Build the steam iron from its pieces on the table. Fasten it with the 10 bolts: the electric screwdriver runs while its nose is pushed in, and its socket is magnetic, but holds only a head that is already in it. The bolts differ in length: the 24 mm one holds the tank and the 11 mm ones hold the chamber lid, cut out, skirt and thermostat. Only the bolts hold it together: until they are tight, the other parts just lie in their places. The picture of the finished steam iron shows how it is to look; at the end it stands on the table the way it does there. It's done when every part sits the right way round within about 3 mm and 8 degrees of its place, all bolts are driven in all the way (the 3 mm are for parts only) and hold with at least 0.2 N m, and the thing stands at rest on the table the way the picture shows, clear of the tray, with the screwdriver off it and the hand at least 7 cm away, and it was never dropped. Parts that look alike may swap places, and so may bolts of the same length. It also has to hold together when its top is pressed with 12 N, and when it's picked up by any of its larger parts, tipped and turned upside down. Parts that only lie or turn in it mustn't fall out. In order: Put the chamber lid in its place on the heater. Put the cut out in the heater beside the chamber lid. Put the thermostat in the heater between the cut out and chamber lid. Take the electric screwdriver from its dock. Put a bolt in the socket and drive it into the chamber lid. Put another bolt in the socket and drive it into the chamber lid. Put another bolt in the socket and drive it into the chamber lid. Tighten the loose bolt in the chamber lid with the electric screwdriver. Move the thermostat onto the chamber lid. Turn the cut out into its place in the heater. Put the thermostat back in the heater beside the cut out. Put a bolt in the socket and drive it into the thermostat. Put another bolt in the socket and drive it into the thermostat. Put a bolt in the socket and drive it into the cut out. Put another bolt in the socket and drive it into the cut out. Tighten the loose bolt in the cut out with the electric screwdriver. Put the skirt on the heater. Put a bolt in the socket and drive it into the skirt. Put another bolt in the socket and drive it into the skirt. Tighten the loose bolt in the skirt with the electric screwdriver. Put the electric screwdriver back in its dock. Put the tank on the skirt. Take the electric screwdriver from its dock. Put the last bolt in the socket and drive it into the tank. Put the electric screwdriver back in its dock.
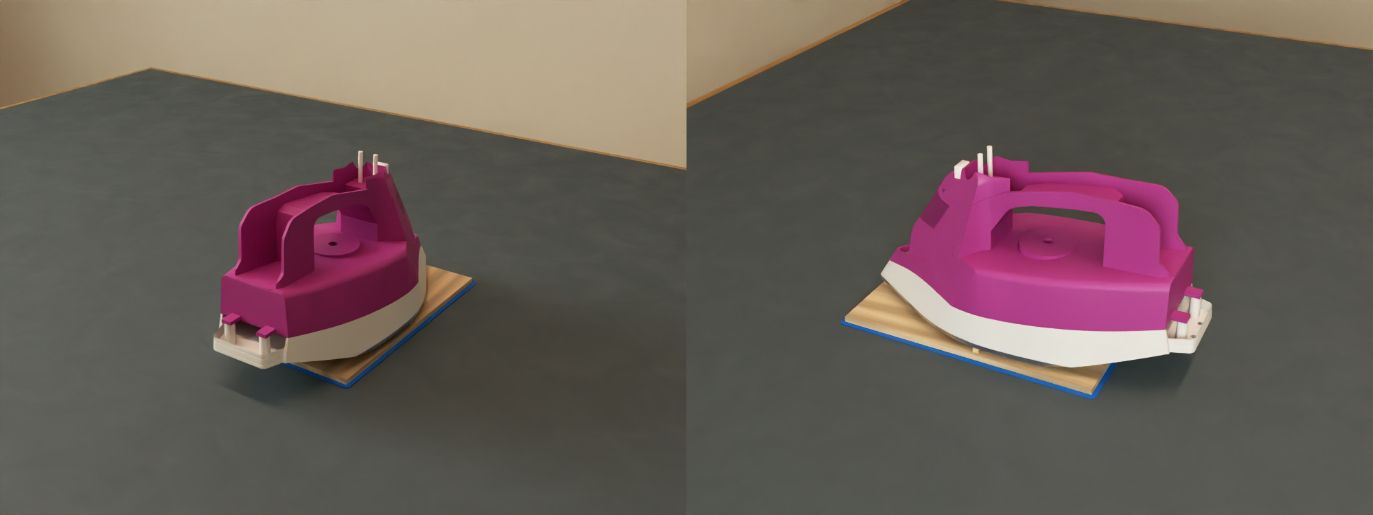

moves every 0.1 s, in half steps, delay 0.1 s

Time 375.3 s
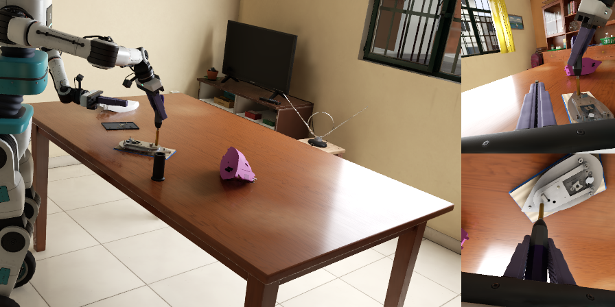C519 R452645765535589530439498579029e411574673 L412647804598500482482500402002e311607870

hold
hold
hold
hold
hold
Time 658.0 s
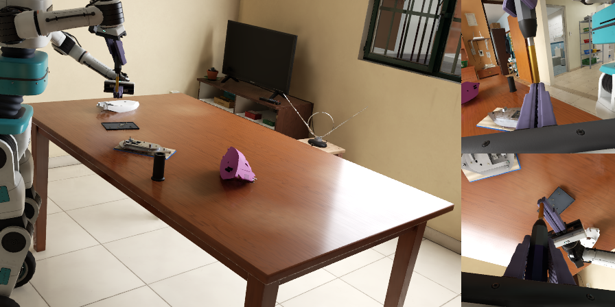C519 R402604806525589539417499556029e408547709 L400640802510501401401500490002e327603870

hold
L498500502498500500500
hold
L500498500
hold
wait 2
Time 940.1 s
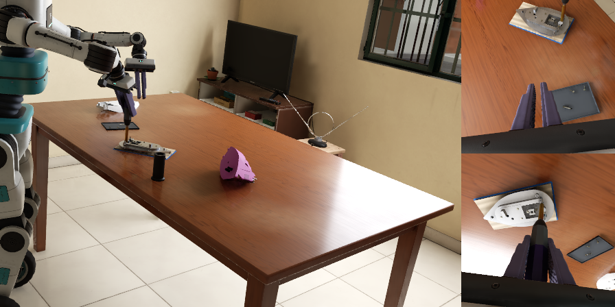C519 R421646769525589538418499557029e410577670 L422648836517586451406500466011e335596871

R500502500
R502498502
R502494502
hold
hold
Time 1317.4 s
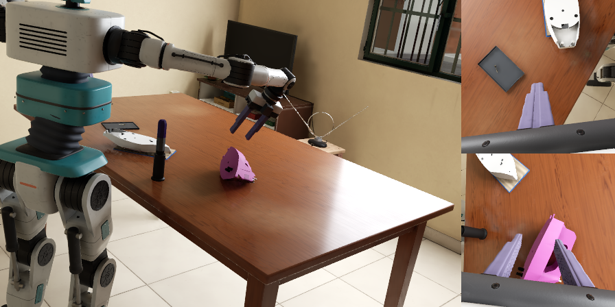C519 R529643724453586519585539536062e516573653 L373636808530595491480498402000e294555770

R537512469486528505500
R524508478490518503497
hold
R502502496
hold
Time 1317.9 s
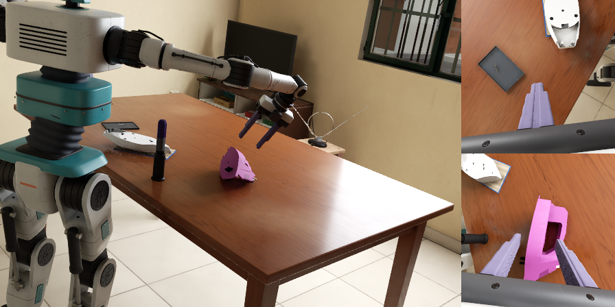C519 R536645718453586520588545515064e516574653 L373636808530595491480498402000e294555770

R500500500
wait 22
R500502500
R494514499500502500500
R486528499
R480536498500502500500e499498490
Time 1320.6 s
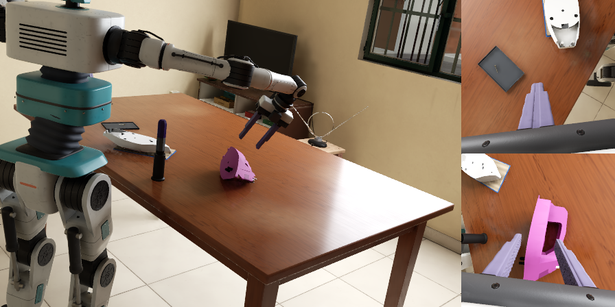C519 R535646718453586520588545515064e516574652 L373636808530595491480498402000e294555770

R478540500500502500500
R480536502
R484532505
R486526505
R486522505
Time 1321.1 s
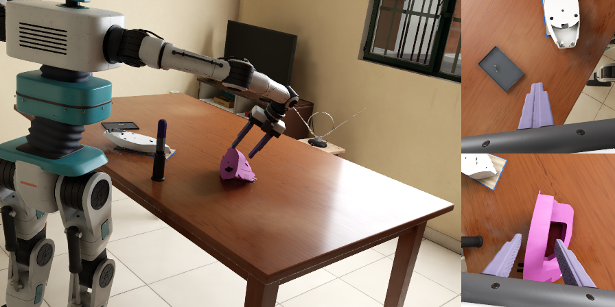C519 R530656718453586520588545513064e516575651 L373636808530595491480497402000e294555770

R486522505
R488522505500502500490
R492516503
R494508501
hold
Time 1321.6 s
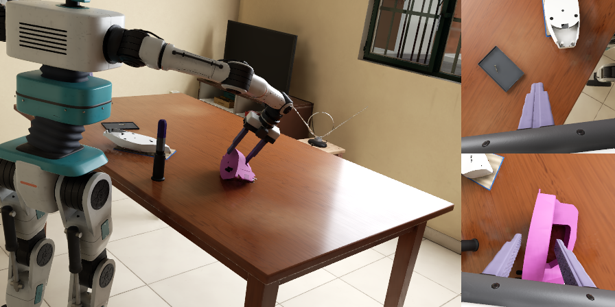C519 R527662719453586521588545513064e515576651 L373636808530595491480498402000e294555770

hold
R502500500500500500475
hold
R500500500
hold
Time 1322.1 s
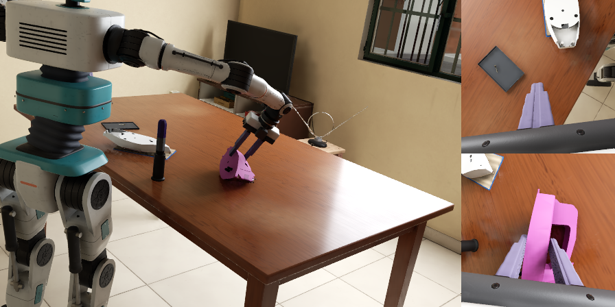C519 R526662719453586520588545513042e515577651 L373636808530595491480498402000e294555770

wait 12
R500500500500500500514
hold
R500500500500500500521
hold
hold
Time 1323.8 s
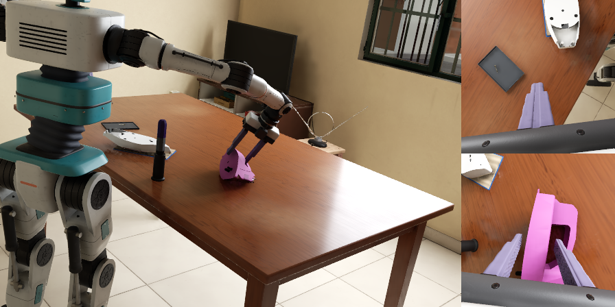C519 R526662719454586520589545513063e515576651 L373636808530595491480498402000e294555770

hold
R500498500
R504492498
R512480495502500500504
R523460492
R529446488
R529444488
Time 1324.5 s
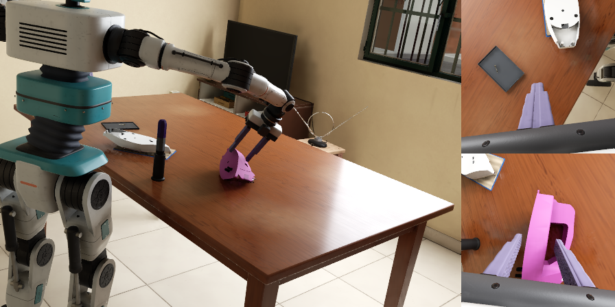C519 R529658718454586521589545513063e516575650 L373636808530595491480498402000e294555770

R527450488498498500497
R521462492
R512474495
hold
R502496498
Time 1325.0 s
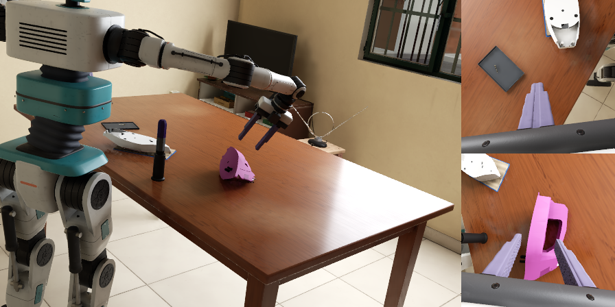C519 R535646716454586520589544514064e516572650 L373636808530595491480498402000e294555770

R500500500
hold
hold
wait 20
R494510501
R486524505
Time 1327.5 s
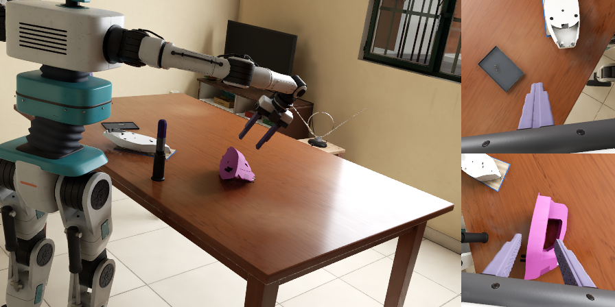C519 R535645716454586520589545513064e516572650 L373636808530595491480498402000e294555770

R479534506
R475540508
R477538508
R481532506
R486528505
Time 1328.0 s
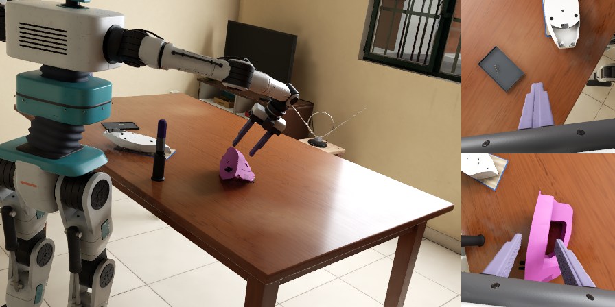C519 R530654717453586520588545513064e516574650 L373636808530595491480498402000e294555770

R488526505
R488526505
R488524503500500500490
R492516503
R494510503
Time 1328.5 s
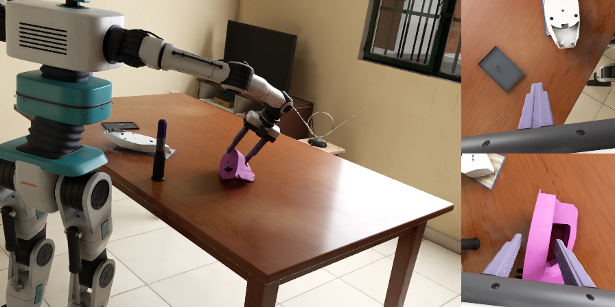C519 R526661719453586520588545513064e515576651 L373636808530595491480498402000e294555770

hold
hold
R502500500500500500475
hold
hold
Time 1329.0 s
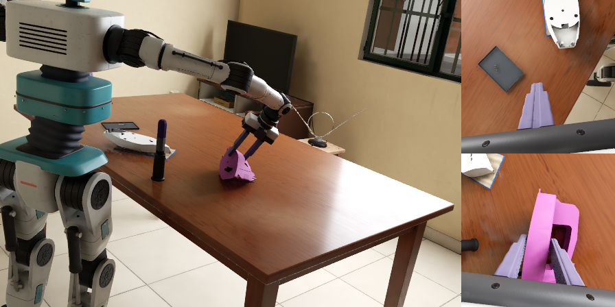C519 R526663719453586520588545513042e515577651 L373636808530595491480498402000e294555770

hold
R500498500500500500490
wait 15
R500500500500500500515
hold
R500500500500500500521
hold
hold
hold
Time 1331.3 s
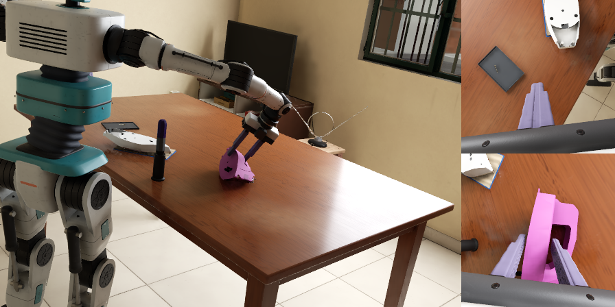C519 R526663719454586520589545513061e515577651 L373636808530595491480498402000e294555770

R500498500
R502494498
R508486497
R519468494
R527452490500500500504
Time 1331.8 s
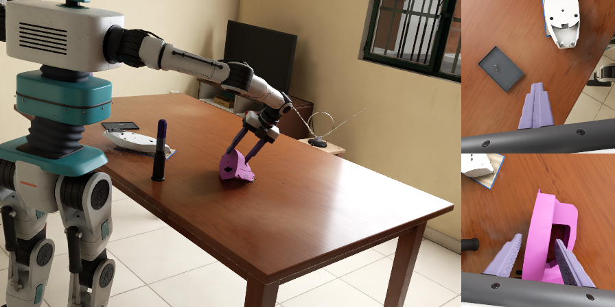C519 R527661719454586520589545513063e515576651 L373636808530595491480498402000e294555770

R529444488
R527446490
R523456492
R519466494500498502497
R510480495
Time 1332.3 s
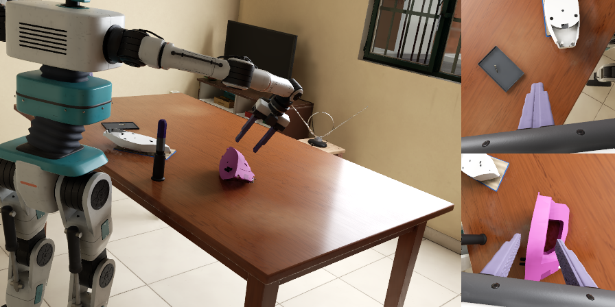C519 R534648716454586520589544513067e516573649 L373636808530595491480498402000e294555770

R502494498500500500500
R500500500500500500507
R500500500500500500500
hold
hold
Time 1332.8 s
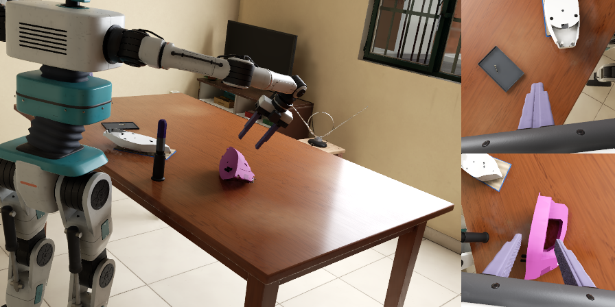C519 R535645716453586520588545514064e516573650 L373636808530595491480498402000e294555770

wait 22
R496506502
R490518503
R483530507
R477538508
R477540510
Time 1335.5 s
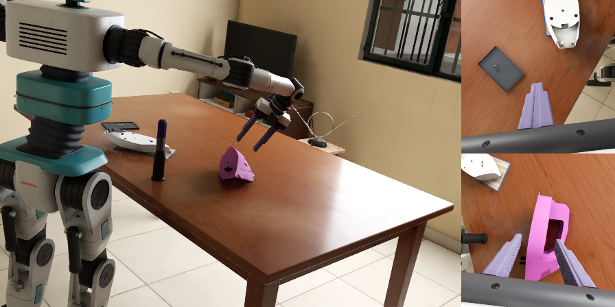C519 R533649717453586520588545514064e516574650 L373636808530595491480498402000e294555770

R481536508
R485530509e501502506
R488526505
R488522505
R486524503
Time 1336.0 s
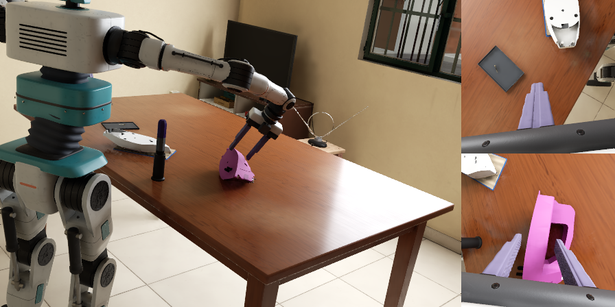C519 R528658719453586520588545514064e516575651 L373636808530595491480498402000e294556770

R488522503500500500490
R494514501
R498506502
R500502500
hold
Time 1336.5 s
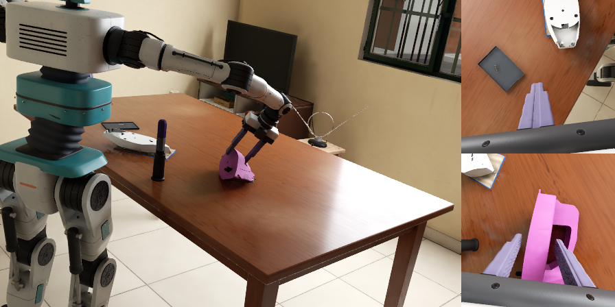C519 R526662720453586520588545514054e516577651 L373636808530595491480498402000e294556770

R500500500500500500475
hold
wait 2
R500500500500500500490
hold
hold
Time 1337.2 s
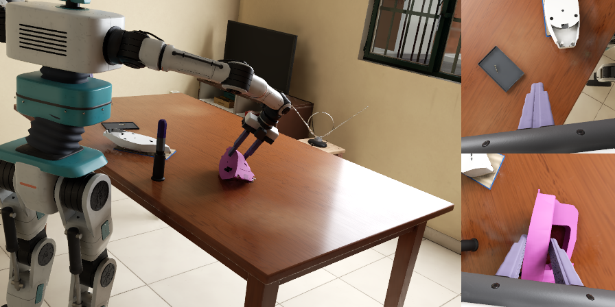C519 R526663720453586520588545514042e516577651 L373636808530595491480498402000e294556770

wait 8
R500500500500500500514
hold
R500500500500500500521
hold
hold
hold
hold
R502494498
R506486497
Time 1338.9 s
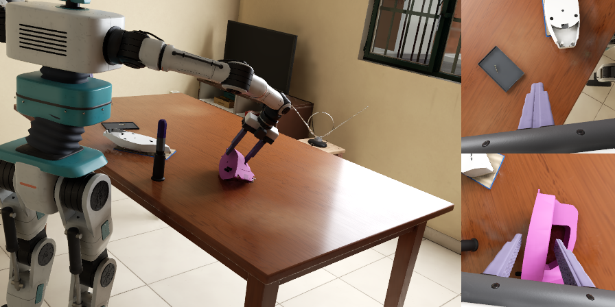C519 R526663720453586520588545514063e516576651 L373636808530595491480498402000e294556770

R517470493500500500504
R527452490
R531444489
R529446486500500500497
R525456490
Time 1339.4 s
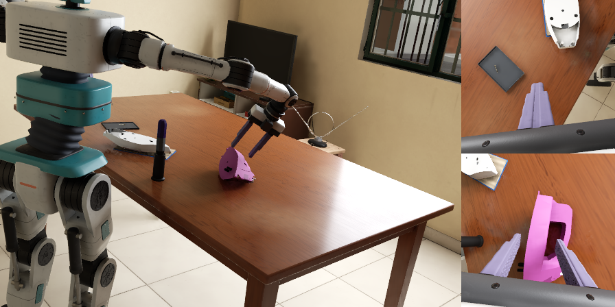C519 R531653717454586520588544514067e516574650 L373636808530595491480498402000e294556770

R519466494
R510482497
hold
R500500500
hold
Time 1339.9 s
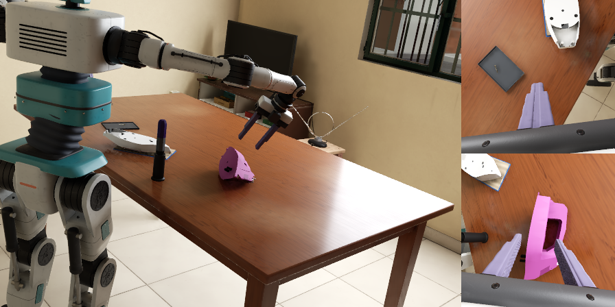C519 R535645716453586520588544514064e516572650 L373636808530595491480498402000e294556770

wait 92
R496504502
R492514505
R483528509
R475540510
R475542508
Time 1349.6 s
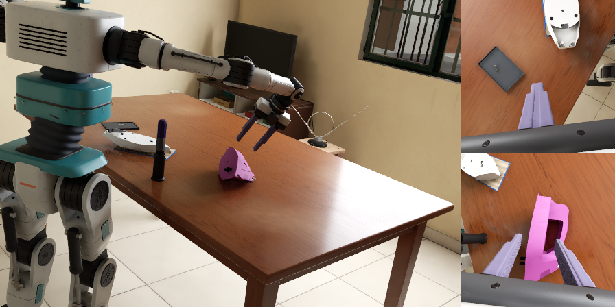C519 R533649717454586520588544514064e516573650 L373636808530595491480498402000e294556770

R481534506
R486526505
R486526505
R488524505
R488522505
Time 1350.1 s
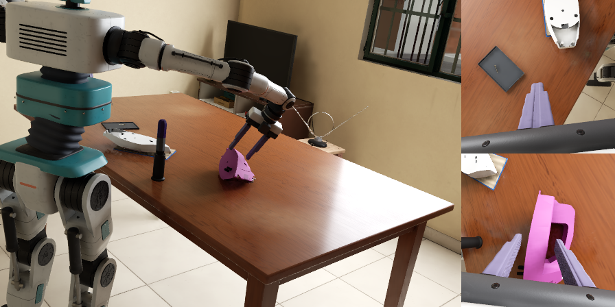C519 R528658719453586520588545514064e516575650 L373636808530595491480498402000e294556770

R492516503500500500487
R496510502
R498504502
hold
hold
